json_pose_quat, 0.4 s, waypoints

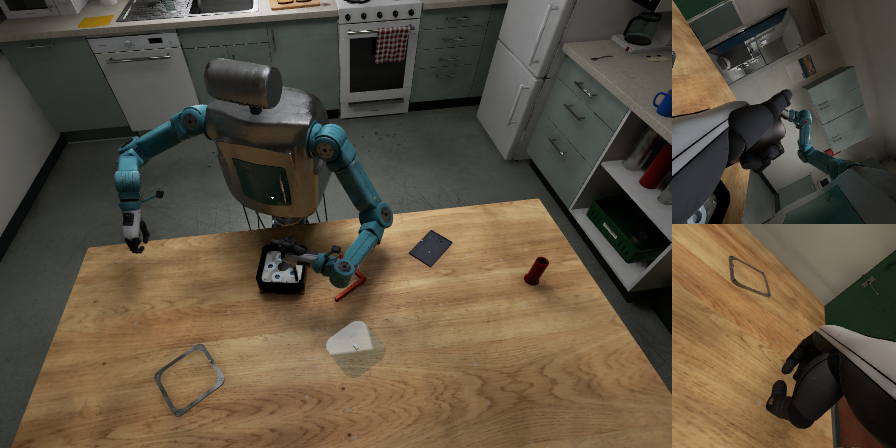R 480 -291 902, 0 -1 -100, 97 26 0, 5, tips 18 32 107, 18 61 108, 7 43 74. L 360 176 1002, -67 -68 31, -70 71 6, 0, tips 67 -95 79, 21 -31 69, 5 -32 59. Base. Camera 1044 592 1902, -63 -22 -75, -31 95 -3
{"right": {"position": [0.480, -0.291, 0.902], "rotation": [0.002, 0.608, 0.794, -0.002], "gripper": 0.005, "thumb": [0.018, 0.032, 0.107], "index": [0.018, 0.061, 0.108], "middle": [0.007, 0.043, 0.074]}, "left": {"position": [0.360, 0.176, 1.002], "rotation": [0.754, 0.245, -0.536, 0.290], "gripper": 0.000, "thumb": [0.067, -0.095, 0.079], "index": [0.021, -0.031, 0.069], "middle": [0.005, -0.032, 0.059]}, "base": [0.000, 0.000, 0.000]}

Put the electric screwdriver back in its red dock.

{"right": {"middle": [0.006, 0.043, 0.074]}, "left": {"position": [0.363, 0.180, 1.054], "rotation": [0.760, 0.243, -0.528, 0.290], "thumb": [0.064, -0.096, 0.079], "index": [0.022, -0.032, 0.065], "middle": [0.005, -0.034, 0.057]}}
